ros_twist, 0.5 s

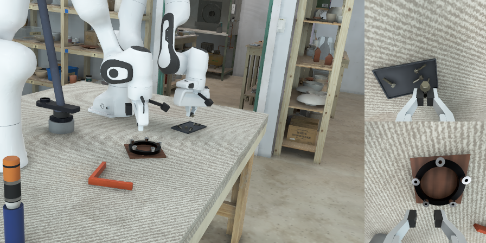R 355 -7 95, 0 10 -100, 57 -82 -8, 27. L 440 312 79, 0 -15 -99, -39 -91 14, 5. Camera 951 -1218 528, -32 90 -29, 93 36 9

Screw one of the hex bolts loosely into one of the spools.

right_twist: {linear: {x: 0.168, y: 0.089, z: 0.079}, angular: {x: 0.65, y: -0.30, z: 1.03}}
right_gripper: {position: 0.030}
left_twist: {linear: {x: 0.070, y: -0.187, z: 0.046}, angular: {x: -0.51, y: -0.37, z: -1.11}}
left_gripper: {position: 0.005}
